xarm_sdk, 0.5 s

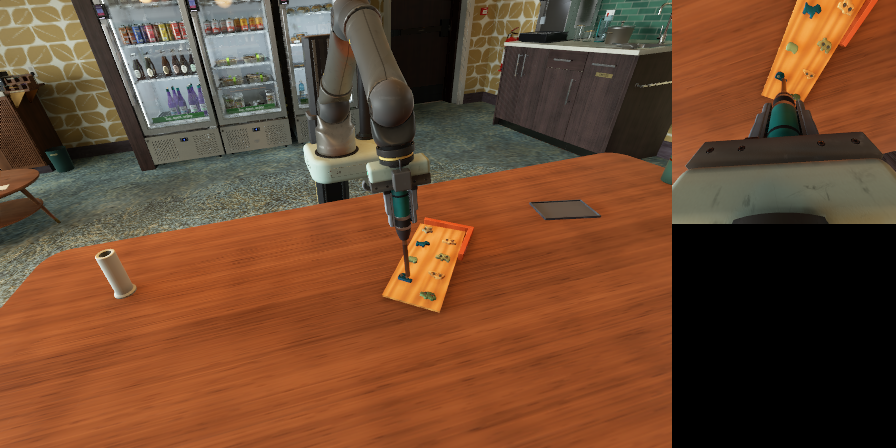R 679 -6 169, 9 8 -99, 18 98 10, 33. Base. Camera 1218 -241 522, -84 15 -53, 22 97 -8
arm.set_servo_cartesian([678.9, -6.4, 169.1, 174.2, 4.4, 169.3])
arm.set_gripper_position(253)
base.move(0.0, 0.0, 0.0)

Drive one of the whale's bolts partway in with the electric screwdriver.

arm.set_servo_cartesian([676.1, -9.9, 166.9, 173.8, 4.1, 167.1])
arm.set_gripper_position(176)
